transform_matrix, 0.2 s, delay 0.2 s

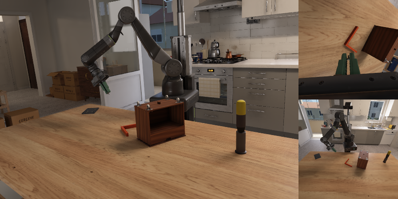R 363 -312 211, 13 60 -79, -10 80 59, 6. Base. Camera 1608 633 503, -86 -45 -23, -45 89 -7
matrix: -0.986 -0.095 0.134 0.363 0.004 0.801 0.599 -0.312 -0.164 0.591 -0.790 0.211; gripper: 0.006
base: 0.000 0.000 0.000

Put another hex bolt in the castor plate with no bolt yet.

matrix: -0.930 -0.365 0.051 0.383 -0.272 0.773 0.573 -0.275 -0.248 0.519 -0.818 0.220; gripper: 0.000
